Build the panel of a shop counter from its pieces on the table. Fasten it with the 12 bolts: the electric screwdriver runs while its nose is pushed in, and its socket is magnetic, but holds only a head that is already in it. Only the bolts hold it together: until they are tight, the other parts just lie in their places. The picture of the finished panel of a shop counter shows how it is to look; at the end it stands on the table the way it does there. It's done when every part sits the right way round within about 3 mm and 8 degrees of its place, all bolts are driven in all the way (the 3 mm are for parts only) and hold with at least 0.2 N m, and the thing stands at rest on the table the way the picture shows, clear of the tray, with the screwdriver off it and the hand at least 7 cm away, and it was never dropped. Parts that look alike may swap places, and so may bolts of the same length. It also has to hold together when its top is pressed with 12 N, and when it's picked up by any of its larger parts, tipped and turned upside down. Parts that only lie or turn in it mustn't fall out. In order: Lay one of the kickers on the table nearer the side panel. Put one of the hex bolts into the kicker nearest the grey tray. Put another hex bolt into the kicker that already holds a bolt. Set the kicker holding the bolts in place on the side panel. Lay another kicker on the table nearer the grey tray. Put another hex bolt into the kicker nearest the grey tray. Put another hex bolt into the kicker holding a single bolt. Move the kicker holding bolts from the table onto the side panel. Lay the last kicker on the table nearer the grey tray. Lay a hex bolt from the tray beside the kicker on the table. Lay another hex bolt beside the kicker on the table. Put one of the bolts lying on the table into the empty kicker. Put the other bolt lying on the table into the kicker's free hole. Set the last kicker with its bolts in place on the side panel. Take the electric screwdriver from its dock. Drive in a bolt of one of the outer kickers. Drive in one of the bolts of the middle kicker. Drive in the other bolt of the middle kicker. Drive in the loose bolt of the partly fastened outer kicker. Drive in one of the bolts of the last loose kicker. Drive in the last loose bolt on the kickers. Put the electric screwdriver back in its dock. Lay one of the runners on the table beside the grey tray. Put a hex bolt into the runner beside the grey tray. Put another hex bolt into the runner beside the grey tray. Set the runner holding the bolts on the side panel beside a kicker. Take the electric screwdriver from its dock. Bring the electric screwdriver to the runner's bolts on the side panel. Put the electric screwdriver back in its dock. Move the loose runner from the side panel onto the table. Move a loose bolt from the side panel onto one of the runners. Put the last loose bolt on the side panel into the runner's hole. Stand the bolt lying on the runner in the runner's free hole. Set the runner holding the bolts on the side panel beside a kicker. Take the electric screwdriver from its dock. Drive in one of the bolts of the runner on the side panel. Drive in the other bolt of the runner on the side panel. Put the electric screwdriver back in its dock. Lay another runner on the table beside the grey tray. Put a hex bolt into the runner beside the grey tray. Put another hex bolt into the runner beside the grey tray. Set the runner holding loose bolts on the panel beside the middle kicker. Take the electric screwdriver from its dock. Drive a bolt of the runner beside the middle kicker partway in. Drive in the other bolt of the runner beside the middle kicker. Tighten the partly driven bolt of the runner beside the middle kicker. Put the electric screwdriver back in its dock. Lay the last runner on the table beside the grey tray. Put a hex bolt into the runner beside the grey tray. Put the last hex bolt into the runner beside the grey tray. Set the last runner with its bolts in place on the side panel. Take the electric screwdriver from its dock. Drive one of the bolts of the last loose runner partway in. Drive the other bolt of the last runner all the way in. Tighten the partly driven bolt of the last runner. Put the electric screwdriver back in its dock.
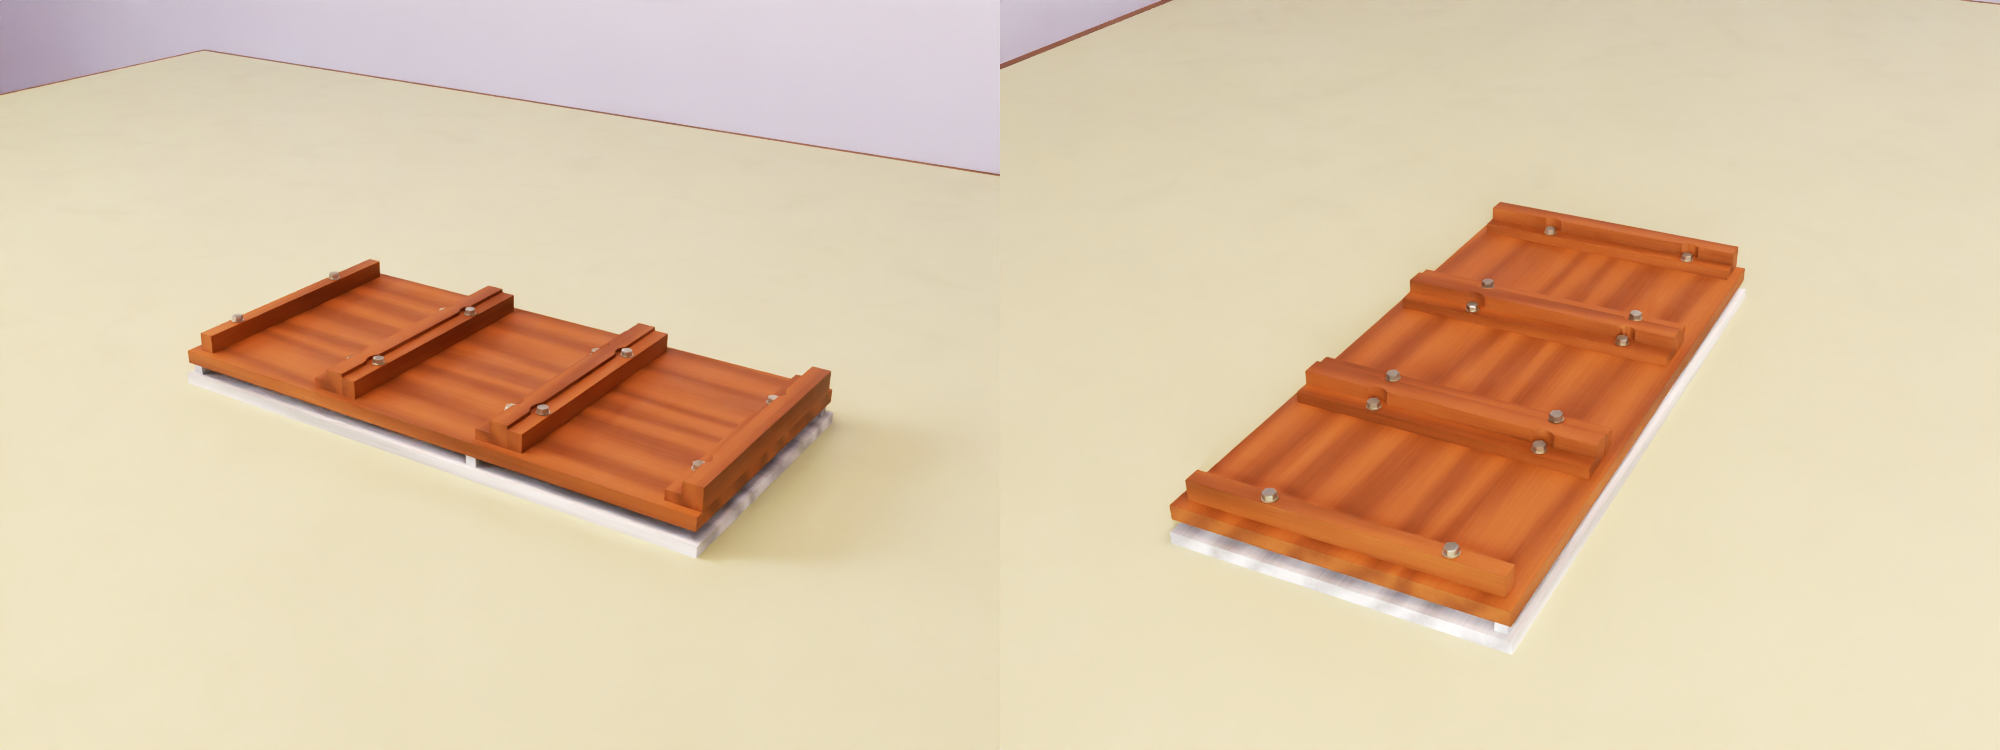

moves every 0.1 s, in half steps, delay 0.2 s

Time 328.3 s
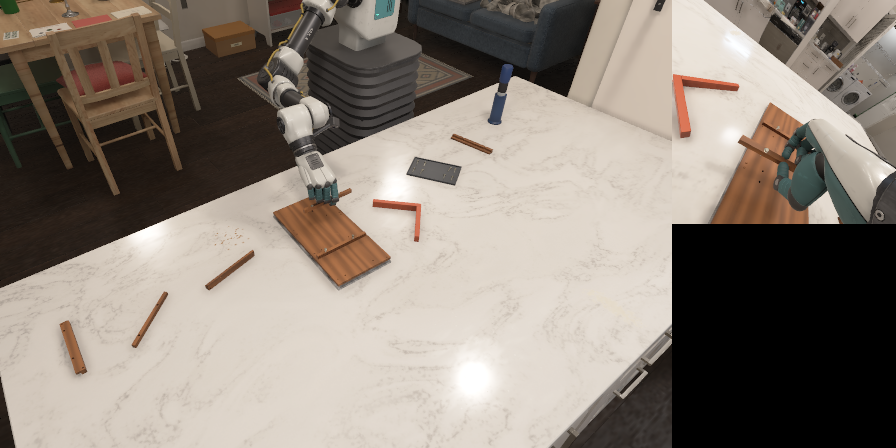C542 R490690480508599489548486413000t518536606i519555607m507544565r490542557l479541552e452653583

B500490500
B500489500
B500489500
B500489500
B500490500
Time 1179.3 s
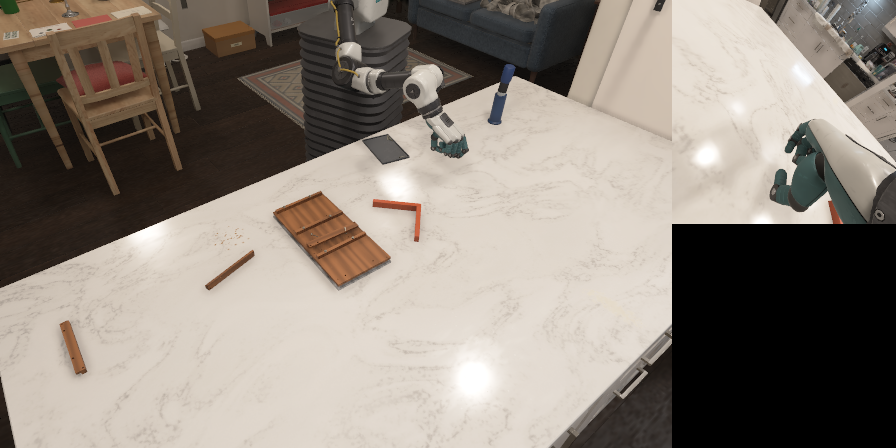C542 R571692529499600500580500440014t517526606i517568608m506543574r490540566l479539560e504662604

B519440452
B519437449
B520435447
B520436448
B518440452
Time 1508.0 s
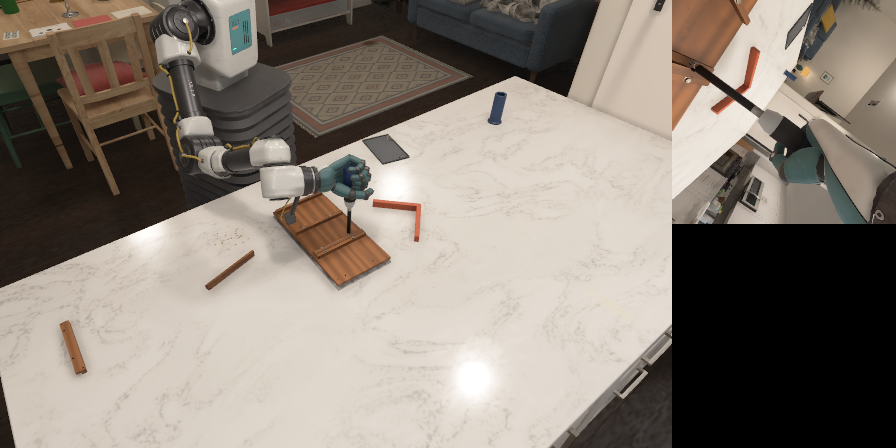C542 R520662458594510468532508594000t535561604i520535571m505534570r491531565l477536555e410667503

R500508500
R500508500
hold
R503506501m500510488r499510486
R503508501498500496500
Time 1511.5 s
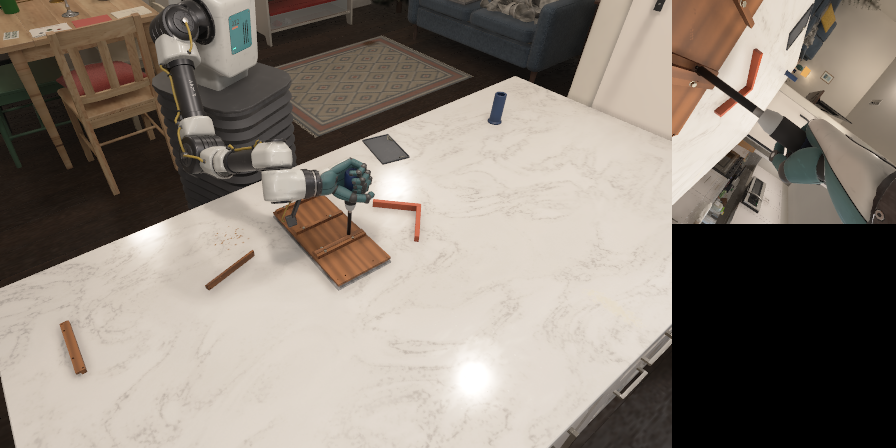C542 R521664458594511468532507595000t535561604i520535571m506534570r491531565l477536555e411667503

hold
hold
hold
Rr498510487
hold
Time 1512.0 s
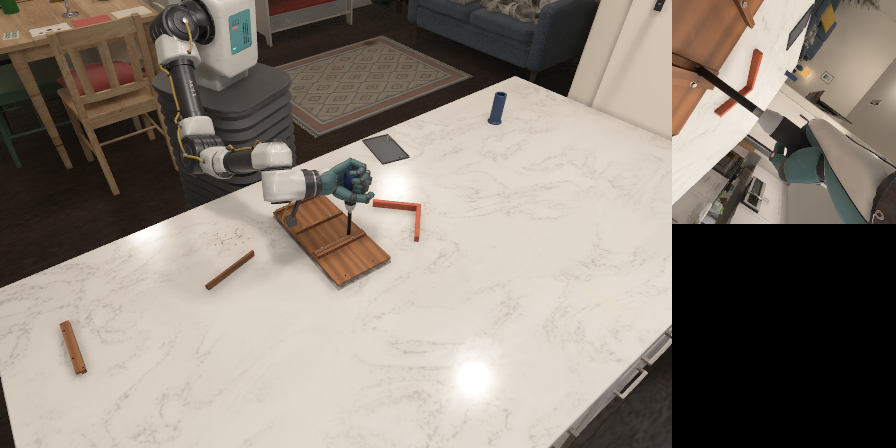C542 R521664458594511468532507595000t535561604i520535571m506534570r491531565l477536555e411667503

R501508502
hold
R499510503
hold
hold
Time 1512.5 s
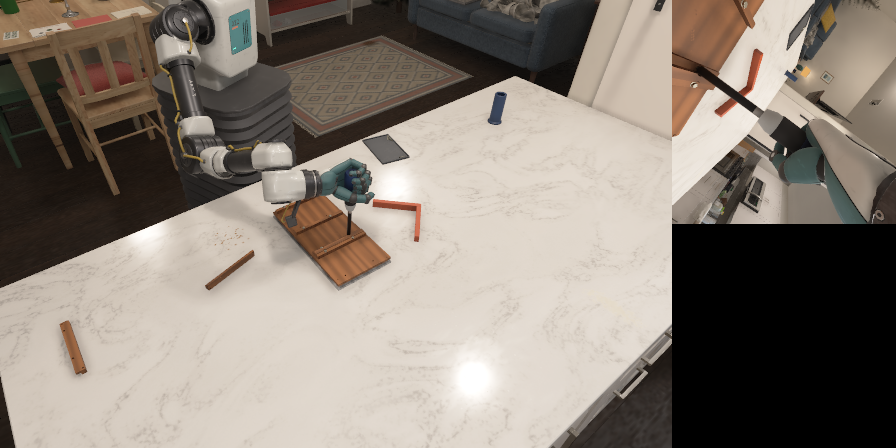C542 R521664458594511468532507595000t535561604i520535571m506534570r491531565l477536555e411667503

hold
Rr499510487
hold
hold
hold
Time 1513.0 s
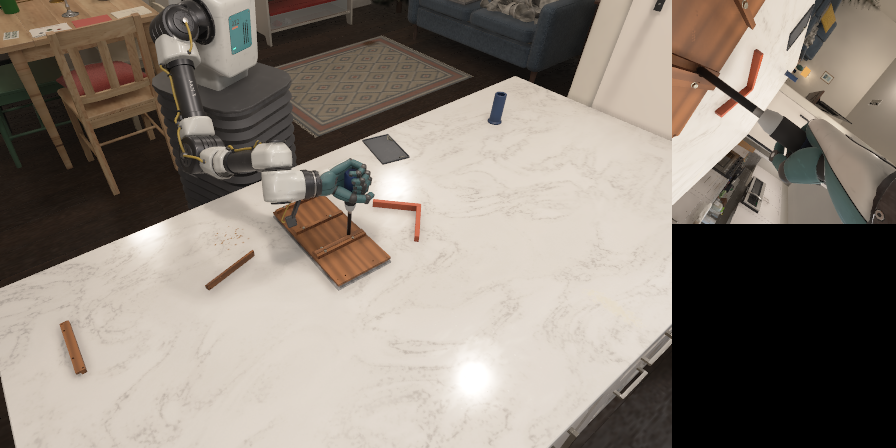C542 R521664458594511468532507595000t535561604i520535571m506534570r491531565l477536555e411667503

R501510502
Rm500509488
hold
hold
hold
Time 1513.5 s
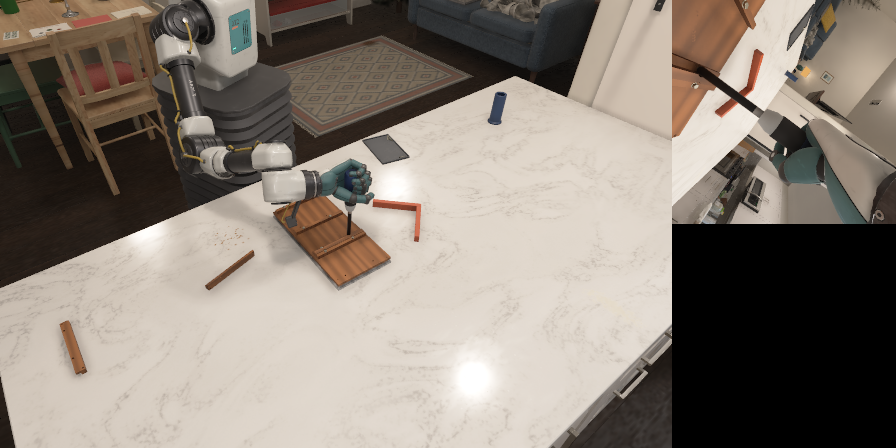C542 R521664458594512468532507595000t535561604i520535571m506534570r491531565l477536555e411667503

hold
Rl503507496
Rr500510487
hold
R499510503
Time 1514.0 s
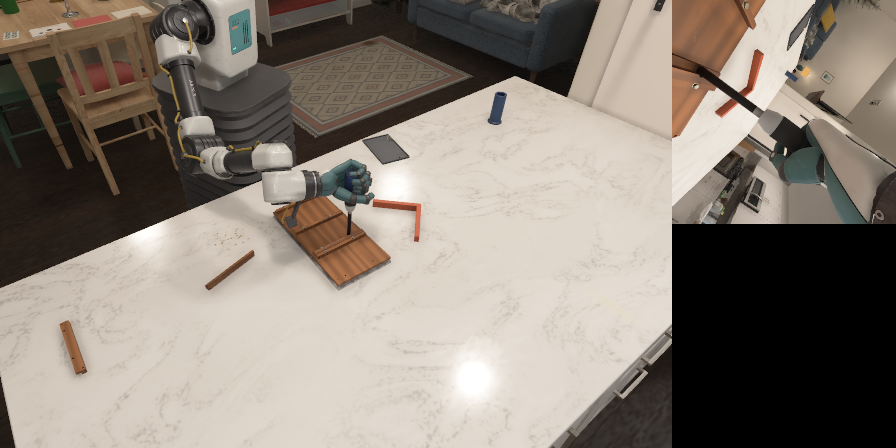C542 R521665458594512468532507595000t535561604i520535571m506534570r491531565l477536555e411667503

hold
hold
hold
Ri501509487r499509486
hold
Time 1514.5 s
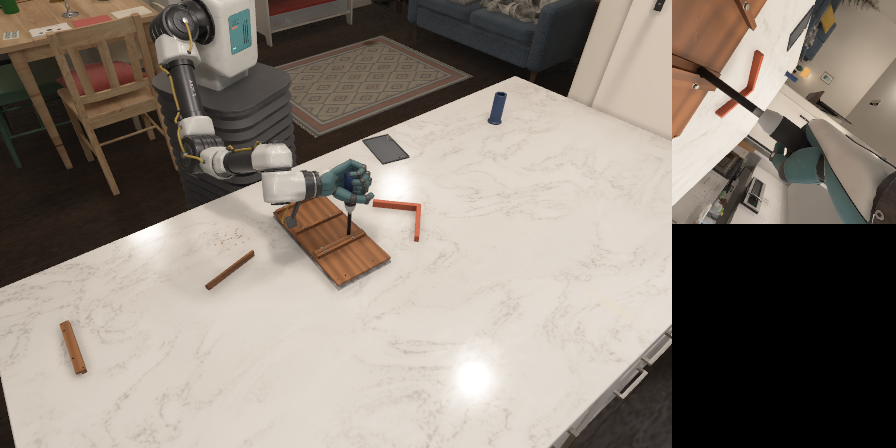C542 R521665458594511468531507595000t535561604i520535571m506534570r491531566l477536555e411667503

hold
hold
hold
hold
hold
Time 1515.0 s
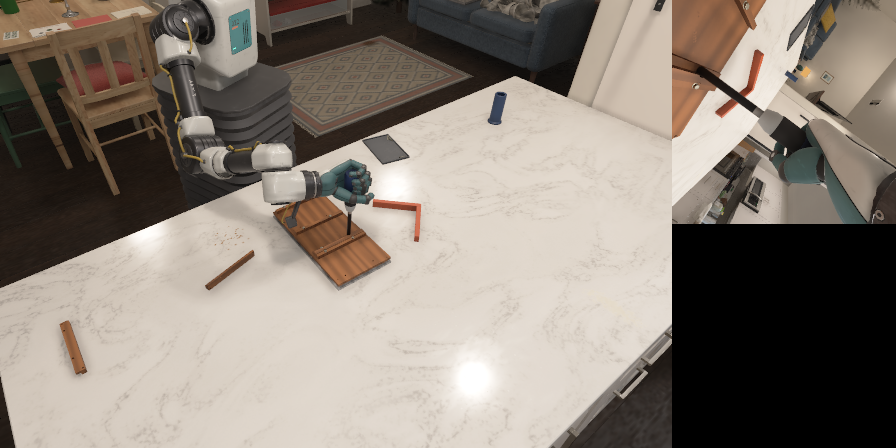C542 R521665458594512468532507595000t535561604i520535571m506534570r491531566l477536555e411667503

Rl502507496
R499508503
R499504503
R499500503m499509488r498510486
R499496503
R498496501
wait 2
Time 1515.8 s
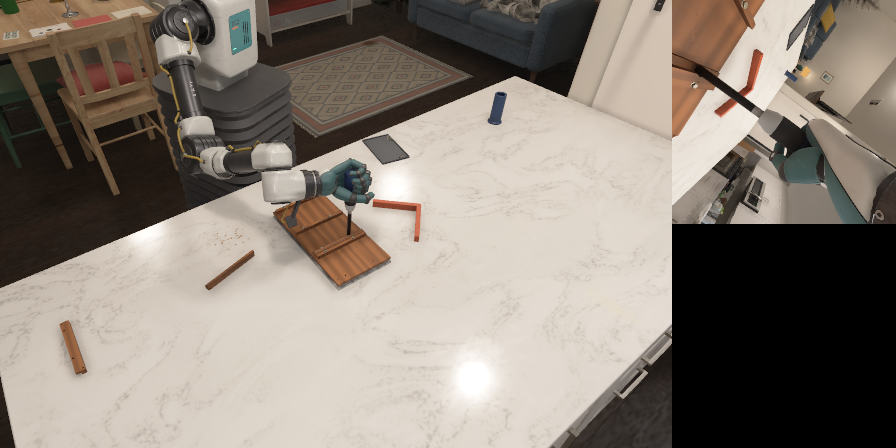C542 R521664458594511468532507595000t535561604i520535571m505534570r491531566l477536555e411667503

R499506503
R499510503m500509488r499510486
R501512502
R501512502
hold
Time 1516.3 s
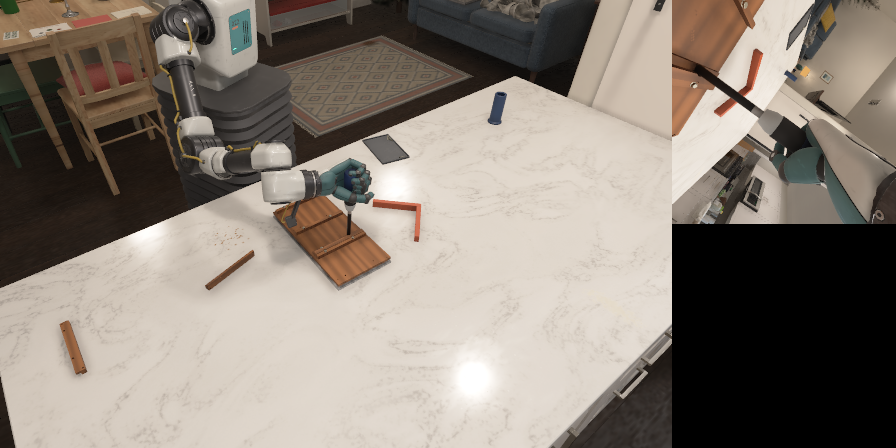C542 R520664458594511468532507595000t535561604i520535571m505534570r491531566l476536555e411667503

hold
Rr500510486
hold
hold
Rm501509488
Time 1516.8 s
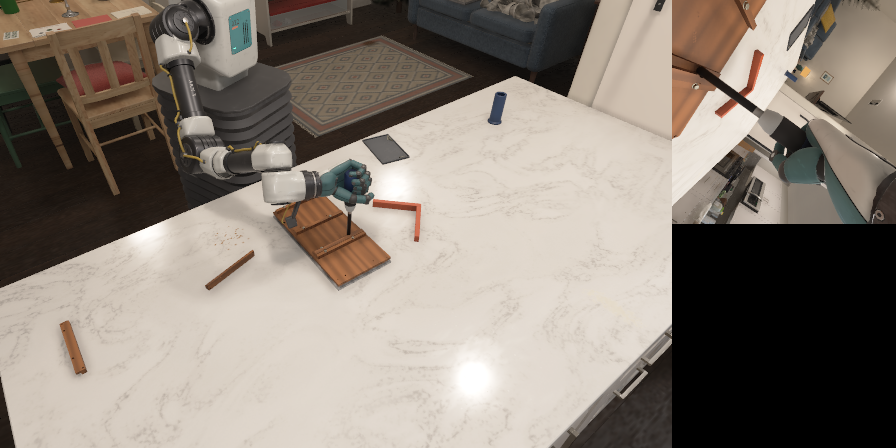C542 R521665458594511468532507595000t535561604i520535571m505534570r491531566l476536555e411667503

R501508502
hold
hold
hold
Rl503507495
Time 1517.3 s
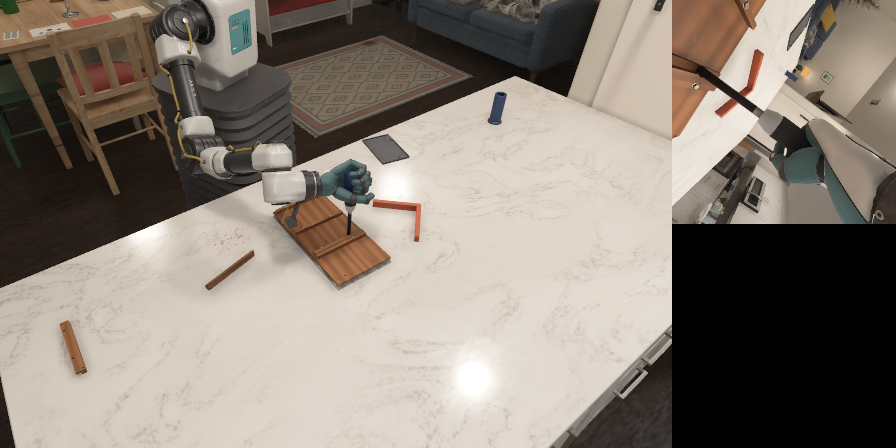C542 R521665458594511468532507595000t535561604i520535571m506534570r491531566l477536555e411667504

hold
Rr499510486
Rm500510488
hold
hold
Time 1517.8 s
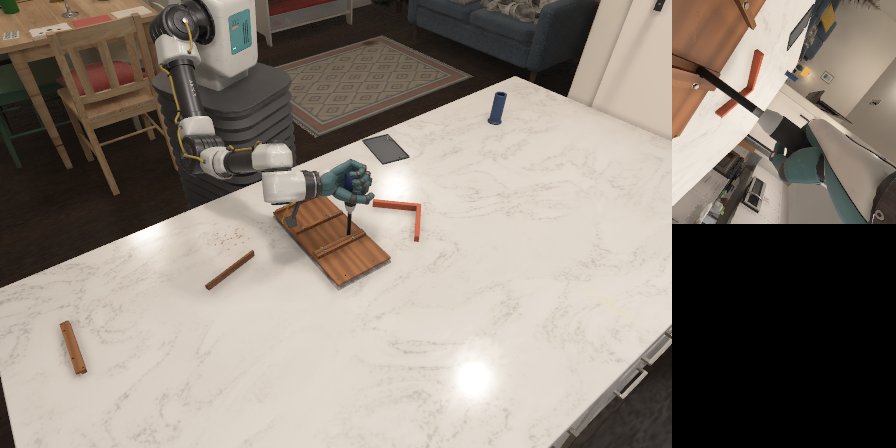C542 R521665458594512468532507595000t535561604i520535571m506534570r491531565l477536555e411667503

R499506503
R499502503m499510488
R498498510491500495500
R497494521484500494500r498510487
R495496537473500495500
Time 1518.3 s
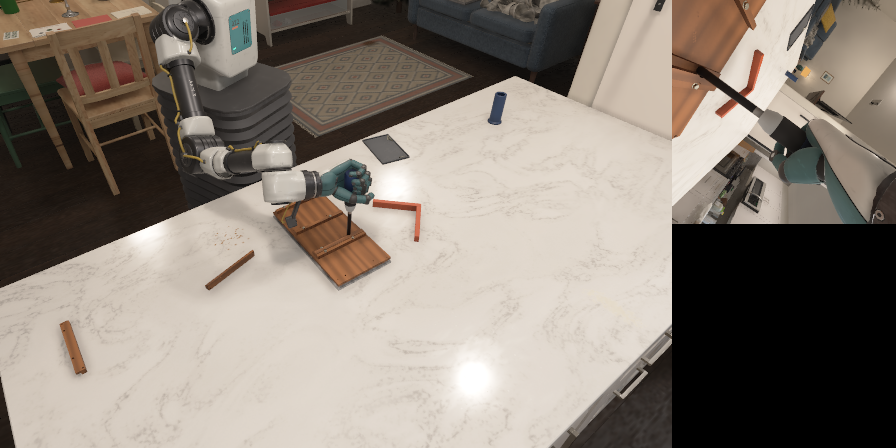C542 R521664458594511468532507595000t535561604i520535571m505534570r491531565l477536555e411667504

R495498546467498495500
R495502551463498495500l503508496
R492506550463500495500
R492508550463500495500m500510488r499510487
R492508545467500495500
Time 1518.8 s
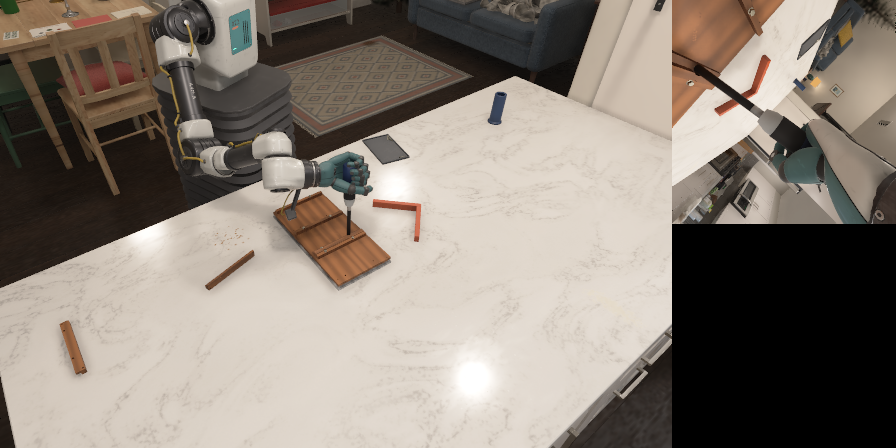C542 R520663467594502467532528591000t535561604i520535571m505534570r491531565l477536555e407674511

R496504535474498497500
R499496521486500498500
R500490509493500499500
R500486504
hold
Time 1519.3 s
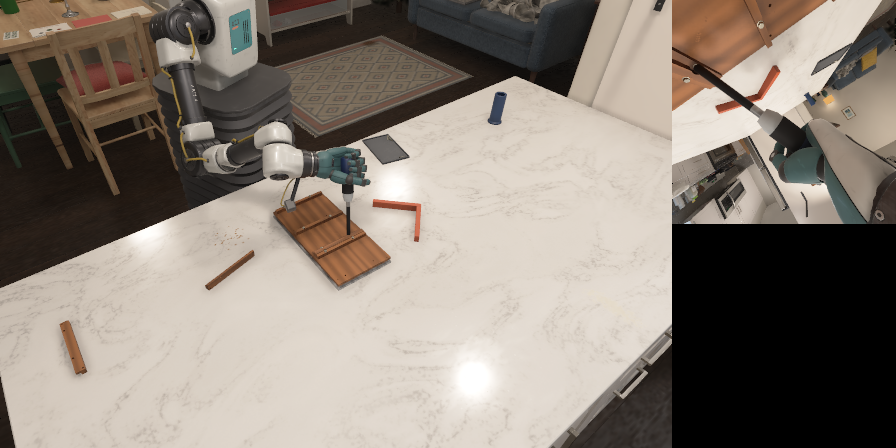C542 R519663475594493467533545583000t535561604i520535571m505534570r491531565l477536555e406678517

Rr499510487
hold
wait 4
Rl502508496
hold
hold
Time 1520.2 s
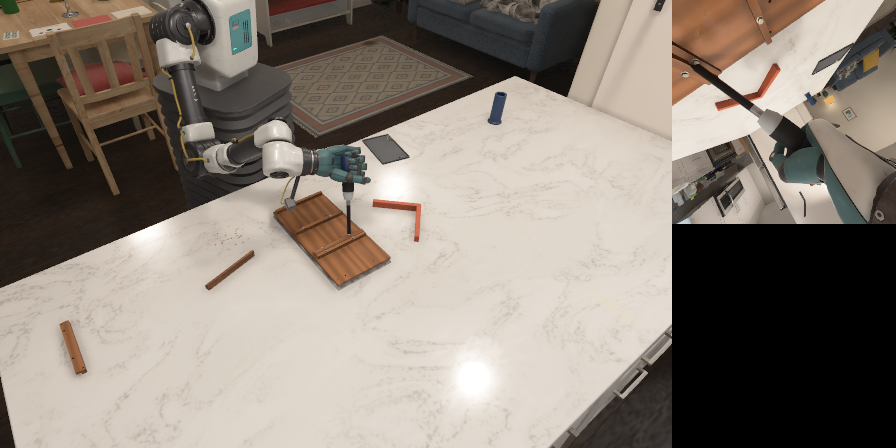C542 R519662475594492467533546583000t535561604i520535571m505534570r491531565l477536555e406678517

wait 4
R501492502
R500488500
R494480492504500503500
R487472477511500504500
R479470459518498505500m500510489
R470474441525498506500
R462482427531500505500
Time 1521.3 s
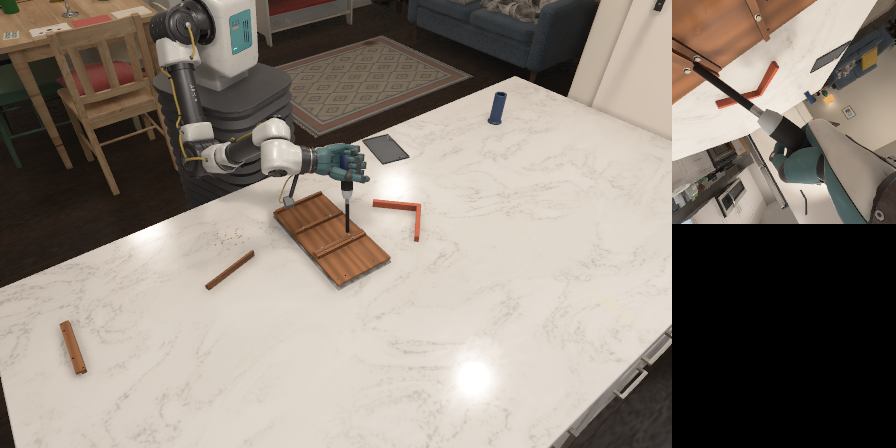C542 R518659472594494467532542585000t535561604i520535571m505534570r491531565l477536555e404675511

R456490419537500503500
R455496422537500503500
R459500431533500500500
R467502447526502499500
R475504465517502499500
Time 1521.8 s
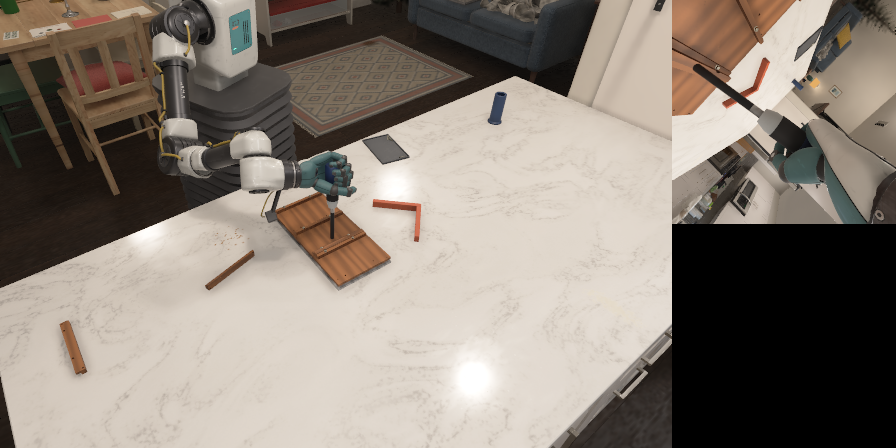C542 R508658453594506468531518593000t535561604i520535571m506534570r491531565l477536555e397663496

R485502483509502500500
Rm500510488
hold
R499496503
hold
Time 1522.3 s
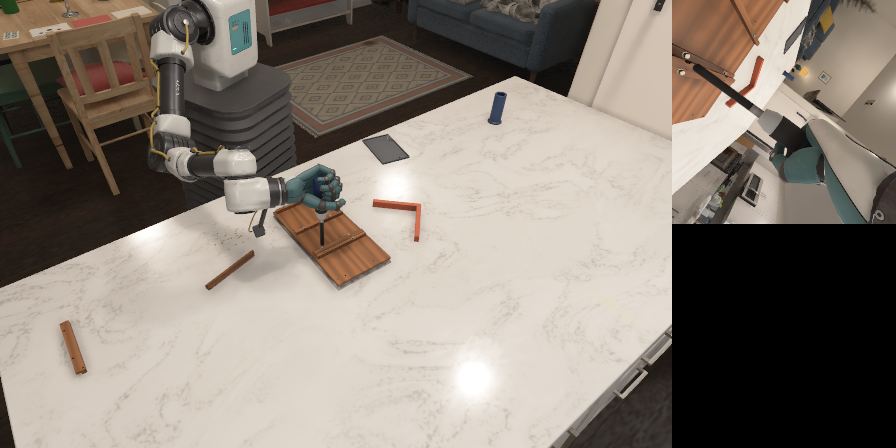C542 R504659446594509467532507594000t535561604i520535571m506534570r491531565l477536555e395660494

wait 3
Rl501507496
hold
hold
Rl501505498
hold
Rl502502499
hold
Rl503500500
Rm500509488l503499500
hold
Rl503498500
Rl503498501
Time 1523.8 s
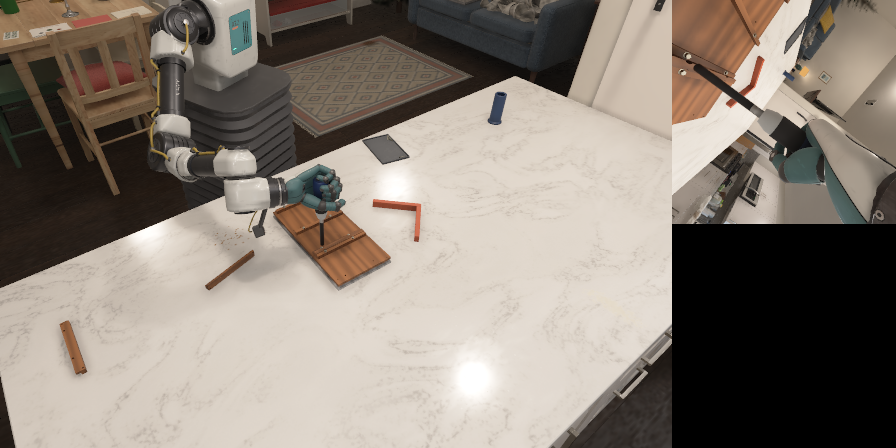C542 R504659446594509467532507594000t535561604i520535571m506534570r491531565l476541552e395660494

Rl503497501
hold
Rl503497502
hold
Rl503497502
Rl503497502
Rl503497503
Rl503497503
Rr500510487l504497503
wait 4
Rr499510487
Rl503500502
hold
hold
hold
Rl503501502
hold
hold
Rl503501501
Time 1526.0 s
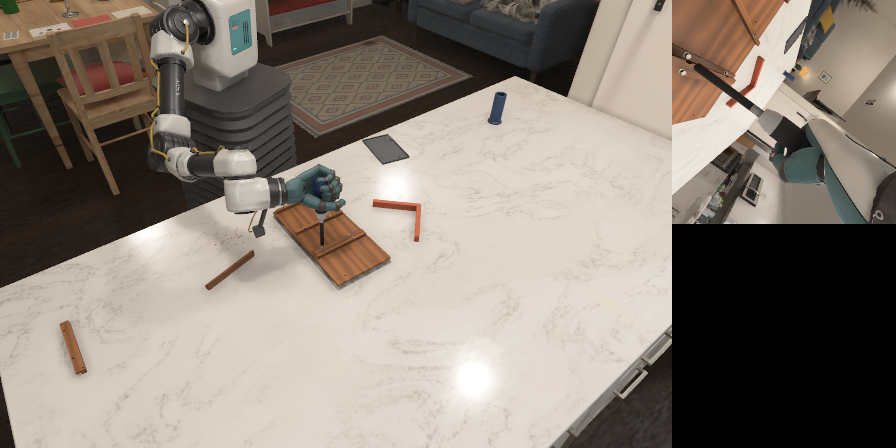C542 R504659446594509467532507594000t535561604i520535571m505534570r491531566l476536555e395660494

hold
Rm499510488r498510487
hold
Rl503502501
hold
hold
Rr499510487l503502500
Ri502509487
hold
Rm500510488
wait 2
Rr500510487
R497496504
R497500504
R498506505r499510487
R498510505
R498510505m500510488l502502499
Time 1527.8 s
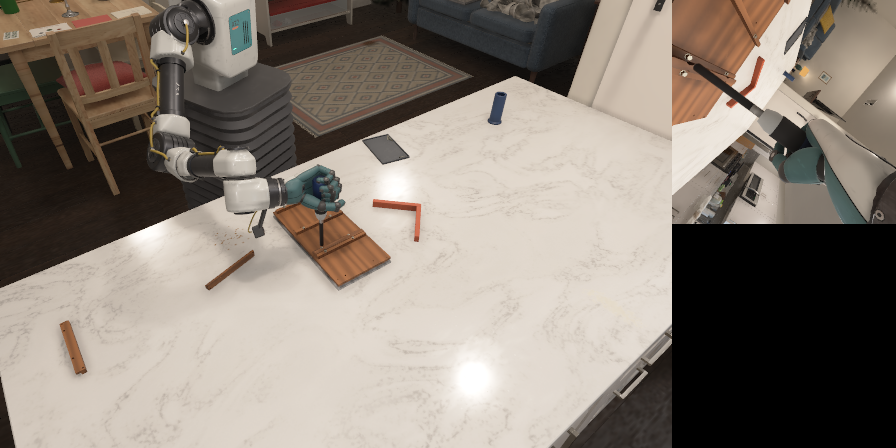C542 R503660446594509467532507594000t535561604i520535571m505534570r491531566l476537555e395660494

R497506504i501510487
R497502504
R496504502
R498500501502500499500
hold
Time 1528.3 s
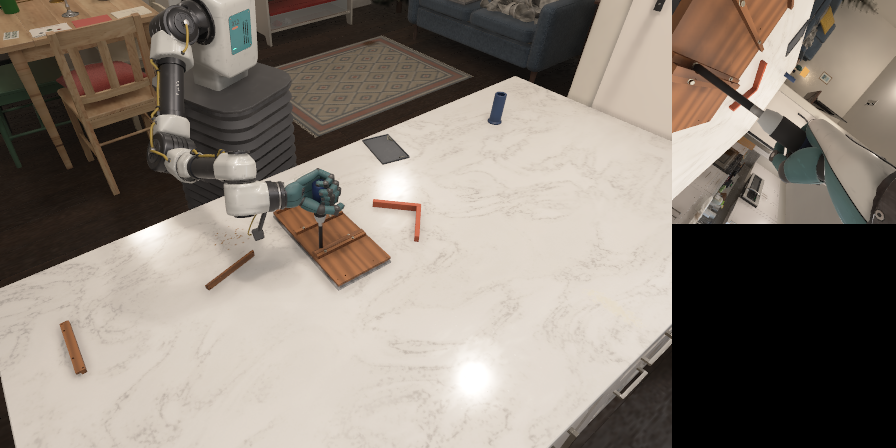C542 R503663446594509467532507594000t535561604i520535571m505534570r491531566l476538554e395661495

Rl503501500
hold
Rl503500500
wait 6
R500500504
R502504504m501510488
R501506502
R501504502l503499500
